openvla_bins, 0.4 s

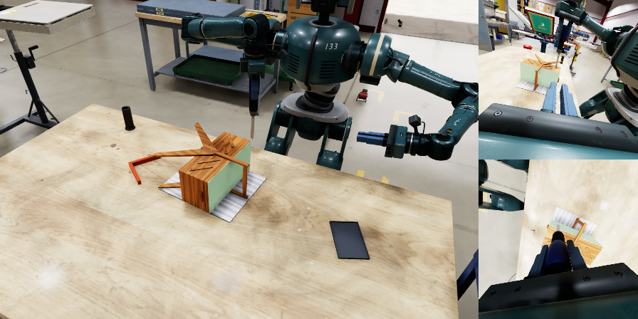R 47 -216 1082, 0 79 61, 8 61 -79, 35. L 370 -69 1007, -90 -16 41, 43 -55 72, 9. Base. Camera 860, 1 -79 -61

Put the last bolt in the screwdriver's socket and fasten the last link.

85 105 149 128 83 92 3 129 128 127 128 128 128 22 128 128 128
